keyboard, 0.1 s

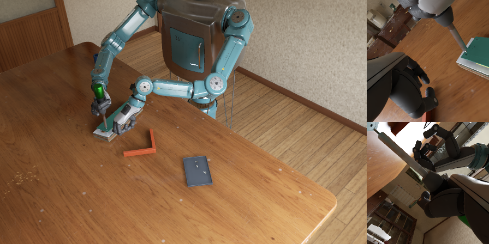R -372 859 1091, -46 1 -89, 89 -4 -46, 0, tips 35 64 103, 20 38 68, 6 38 67. L -247 969 1086, 0 100 0, 74 0 67, 3, tips 17 -34 106, 18 -60 108, 7 -43 74. Base. Camera 1044, -1 64 77, 100 1 0

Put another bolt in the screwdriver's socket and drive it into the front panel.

R> f1 s1 L> x1
